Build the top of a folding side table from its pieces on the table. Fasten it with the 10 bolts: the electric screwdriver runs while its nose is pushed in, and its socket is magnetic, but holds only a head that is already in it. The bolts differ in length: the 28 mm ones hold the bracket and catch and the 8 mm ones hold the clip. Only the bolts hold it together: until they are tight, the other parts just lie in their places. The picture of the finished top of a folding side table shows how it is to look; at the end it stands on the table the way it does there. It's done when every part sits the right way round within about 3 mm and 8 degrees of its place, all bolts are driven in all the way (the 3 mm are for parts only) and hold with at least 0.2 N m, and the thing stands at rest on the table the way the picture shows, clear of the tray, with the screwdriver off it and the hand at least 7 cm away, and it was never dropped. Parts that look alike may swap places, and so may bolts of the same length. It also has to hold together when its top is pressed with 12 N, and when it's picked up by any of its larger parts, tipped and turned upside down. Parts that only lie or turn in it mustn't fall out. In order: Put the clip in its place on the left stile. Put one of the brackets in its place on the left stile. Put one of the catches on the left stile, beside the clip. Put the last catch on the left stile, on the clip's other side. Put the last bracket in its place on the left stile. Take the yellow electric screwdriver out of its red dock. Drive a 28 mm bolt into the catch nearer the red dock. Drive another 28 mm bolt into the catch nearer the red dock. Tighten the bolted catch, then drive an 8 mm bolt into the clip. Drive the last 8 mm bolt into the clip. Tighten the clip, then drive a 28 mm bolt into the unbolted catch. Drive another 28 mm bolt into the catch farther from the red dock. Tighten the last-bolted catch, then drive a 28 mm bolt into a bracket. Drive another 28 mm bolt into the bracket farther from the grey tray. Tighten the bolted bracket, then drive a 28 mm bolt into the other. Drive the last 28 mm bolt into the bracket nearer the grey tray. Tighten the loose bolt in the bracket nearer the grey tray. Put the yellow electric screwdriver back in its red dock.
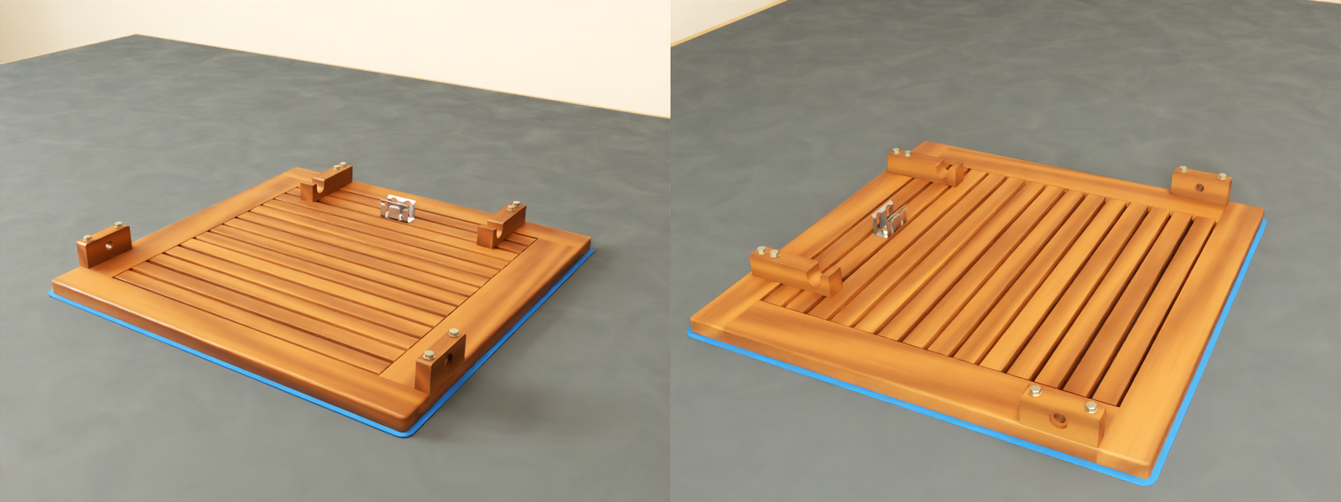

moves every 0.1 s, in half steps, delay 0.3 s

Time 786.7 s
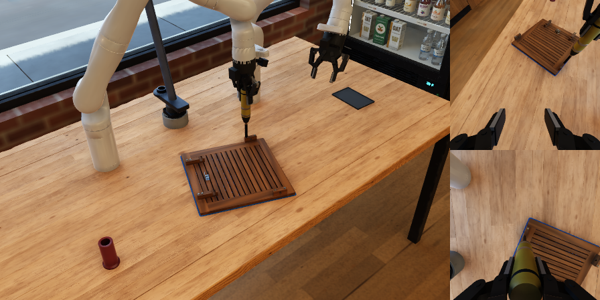C537 R509701589501600499561498421033e439587570 L578694608473586457416501555061e562589703

hold
hold
hold
hold
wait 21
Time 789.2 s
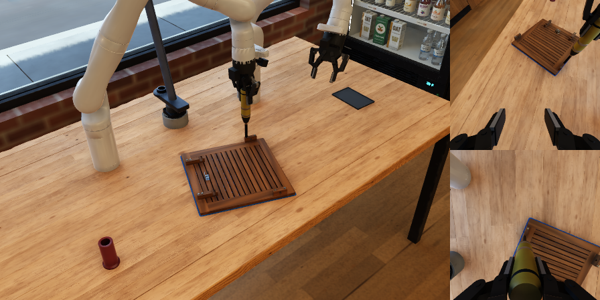C537 R509701589502600499561498421033e439587570 L578694608473586457416501555061e562589703

hold
hold
hold
hold
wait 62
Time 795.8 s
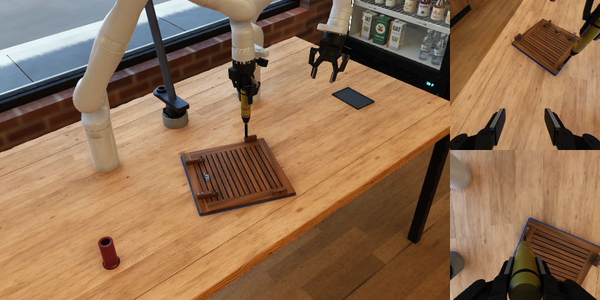C537 R509701589502600499561498421033e439587570 L578694608473586457416501555061e562589703

hold
hold
hold
hold
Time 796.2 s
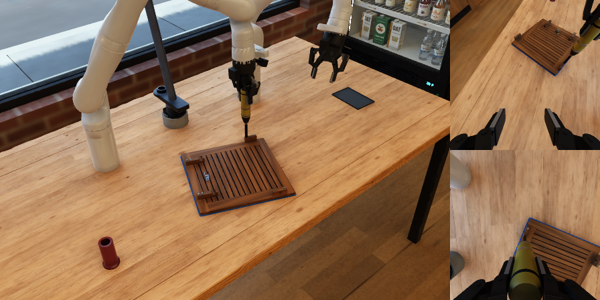C537 R509701589502600499561498421033e439587570 L578694608473586457416501555061e562589703

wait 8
R500508500
R500502500
R500494500
R498480499
R498466499
R496444498
R497436496
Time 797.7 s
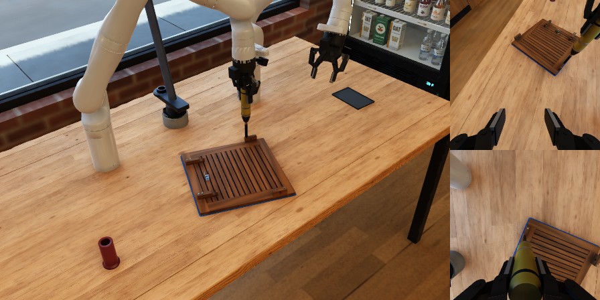C537 R509700589502600499561498421033e439587570 L578694608473586457416501555061e562589703

R491440487500498500500
R483444470500496500500
R469452450500496500500
R456460435500496500500
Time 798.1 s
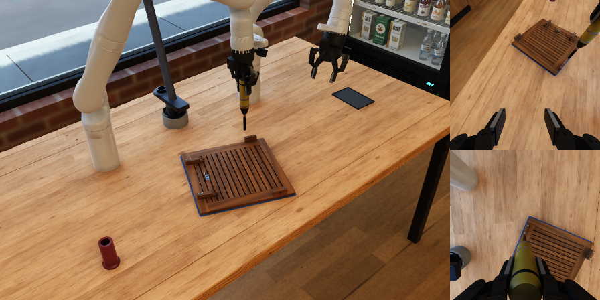C537 R508690589501600499561499421033e435585570 L578694608473586457416501555061e562589703

R445470425500494500500
R438478420500494500500
R435488418500494500500
R435496418500494500500
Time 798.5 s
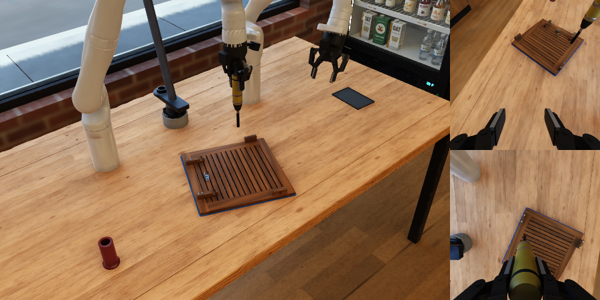C537 R501681577502600499563498423033e426580566 L578694608473586457416501555061e562589703

R435498418499494502500
R434494420499494502500
R437494419500494500500
R438498415500494500500
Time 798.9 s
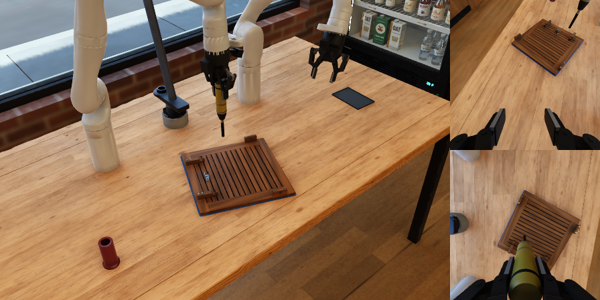C537 R487679561502600500567499426033e412576562 L578694608473586457416501555061e562589703

R443500415499494502500
R444498418499494502500
R443492415500494500500
R439492414500494500500
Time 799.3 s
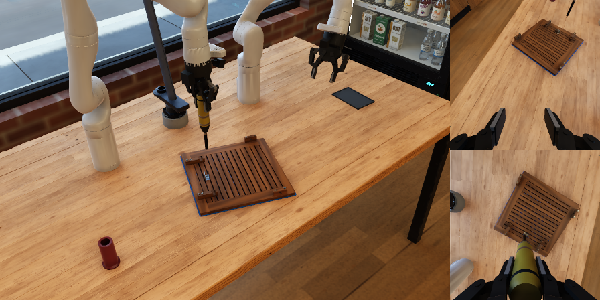C537 R474679543502600500571499429033e400573561 L578694608473586457416501555061e562589703

R437492414500494500500
R435496418499494502500
R434498415497496501500
R437500414497494501500
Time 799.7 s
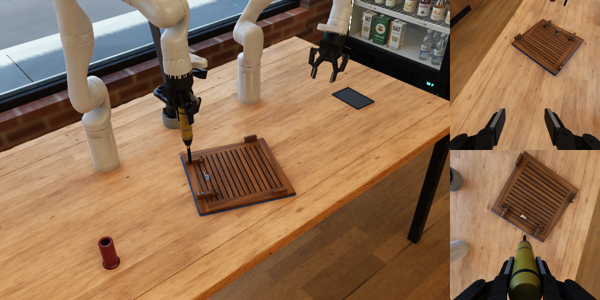C537 R462678526502600500574499433033e395573561 L578694608473586457416501555061e562589703

R438502415500494500500
R441502419500494500500
R441500419499494502500
R440498416497494501500
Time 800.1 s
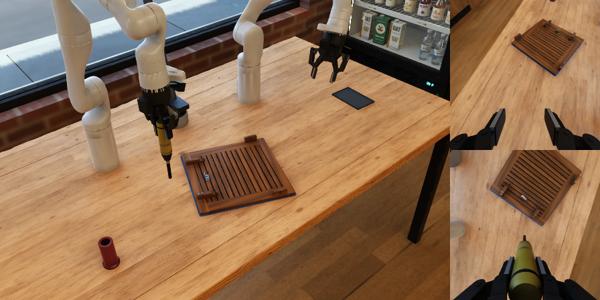C537 R448678508502600500577499436033e392573561 L578694608473586457416501555061e562589703

R437498413500496500500
R436500412500496500500
R437500414500494500500
R436500416497494501500
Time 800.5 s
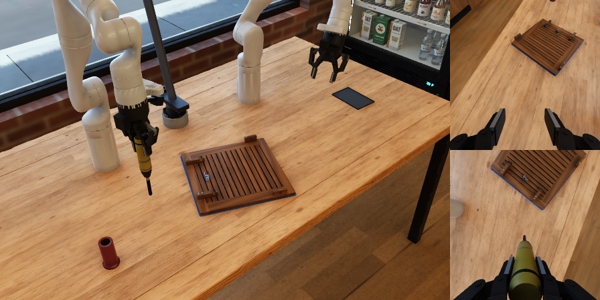C537 R436678491501600500580499440033e395573556 L578694608473586457416501555061e562589703

R438502417498494499500
R441504419500494500500
R448508429500494500500
R458510440e496514452
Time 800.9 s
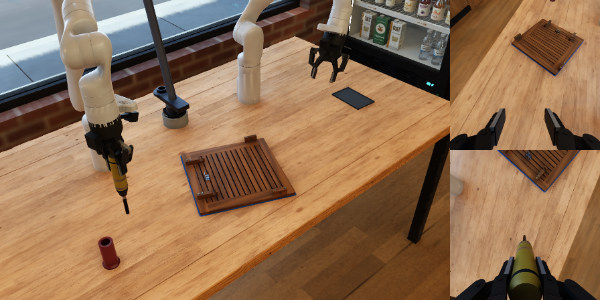C537 R424679475501600500582499442033e398575546 L578694608473586457416501555061e562589703

R471512458497498501500
R483514474
R494514490
R496512498500500500500
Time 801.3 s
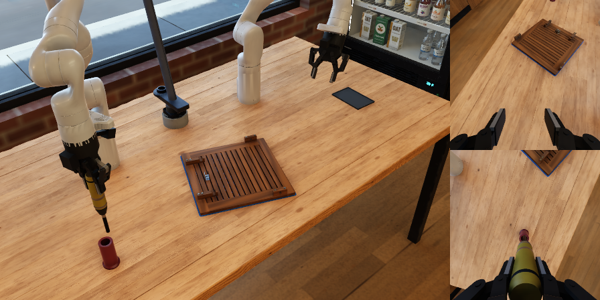C537 R412681459502600501584499446033e398578534 L578694608473586457416501555061e562589703

hold
hold
hold
hold
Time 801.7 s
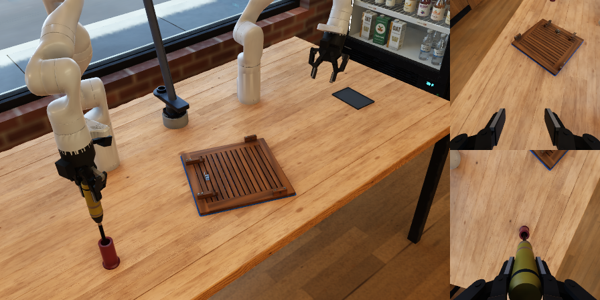C537 R411684457501600500584499446033e398580531 L578694608473586457416501555061e562589703

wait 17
R498502499
R498508499
R499520502
R500530504
R500542504
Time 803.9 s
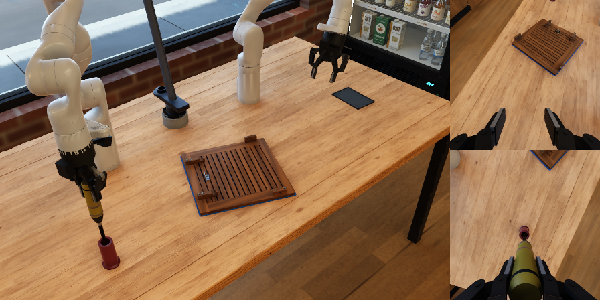C537 R411684457501600500584499446033e398580531 L578694608473586457416501555061e562589703

R500548504
R499552502
R498550499
R499546497
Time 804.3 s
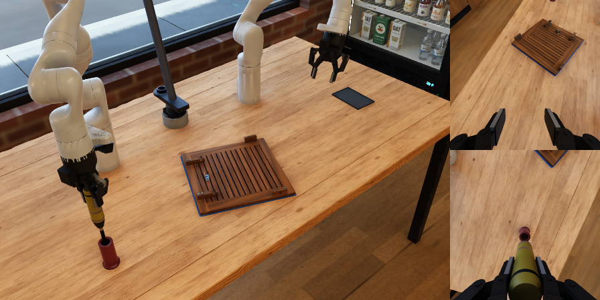C537 R410690457501600500584499446033e399580530 L578694608473586457416501555061e562589703

R503540499
R504528500
R502520501
R502512501
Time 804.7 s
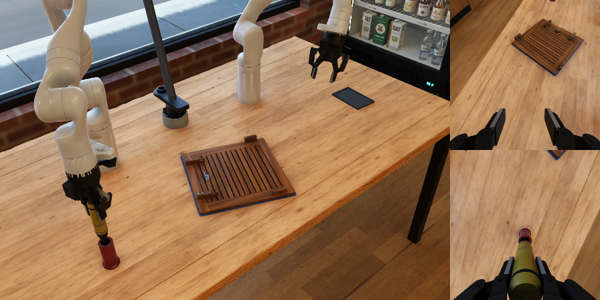C537 R410701457501600500584499446033e400582525 L578694608473586457416501555061e562589703

R500506500
hold
hold
hold
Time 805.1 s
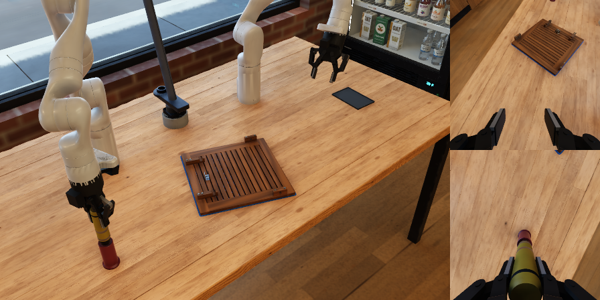C537 R411707457501600500584499446033e401584523 L578694608473586457416501555061e562589703

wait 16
R500502500501500498527
hold
hold
hold
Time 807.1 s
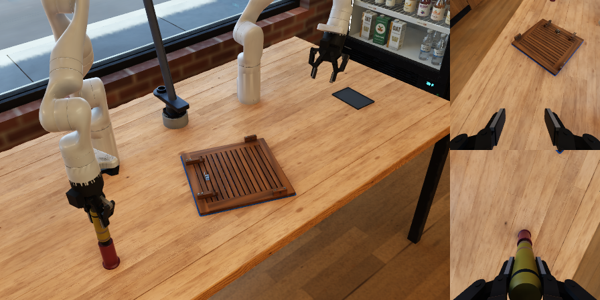C537 R411707457501600500584499446033e401584523 L578694608473586457416501555061e562589703

hold
R498492499
R498482499
R497464501
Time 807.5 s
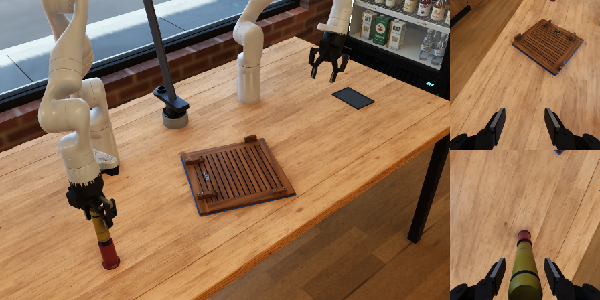C537 R411707457502600500584499446060e401584523 L578694608473586457416501555061e562589703

R501452503
R502442501
R501438498
R499440497
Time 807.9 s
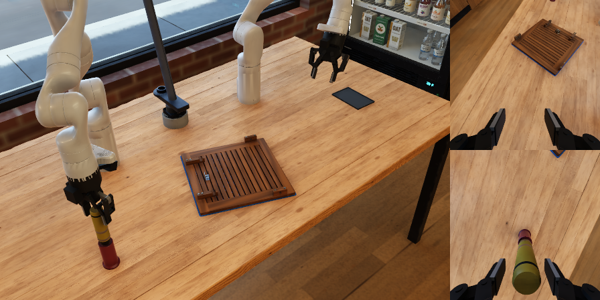C537 R410702458502600500584498446060e400583525 L578694608473586457416501555061e562589703

R501446498
R500462500
R500476500
R500488500
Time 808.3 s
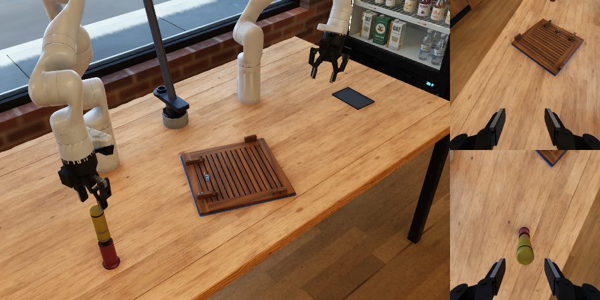C537 R411689458502600500584498446060e399580530 L578694608473586457416501555061e562589703

hold
hold
hold
hold
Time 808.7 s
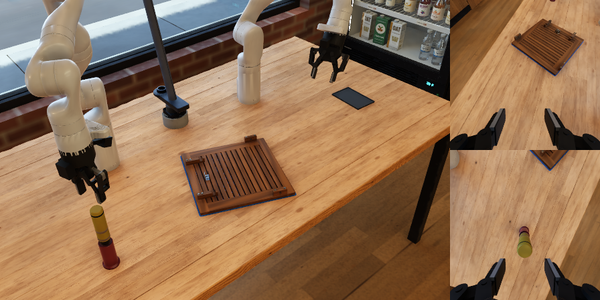C537 R411685457502600500584498446060e398579532 L578694608473586457416501555061e562589703

hold
hold
hold
hold
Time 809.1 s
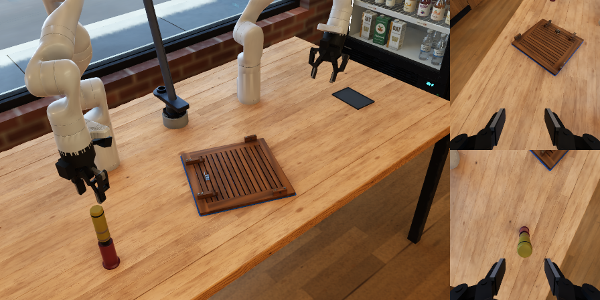C537 R411685457502600500584499446060e398580531 L578694608473586457416501555061e562589703

hold
hold
hold
hold
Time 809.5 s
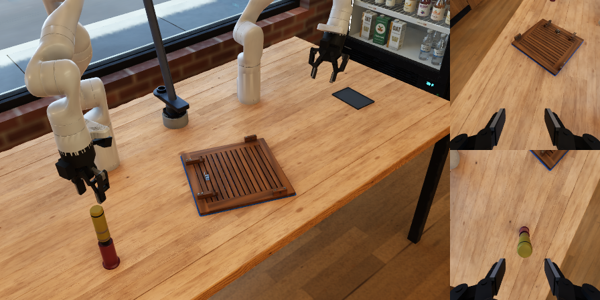C537 R411685457502600500584499446060e398580531 L578694608473586457416501555061e562589703

done
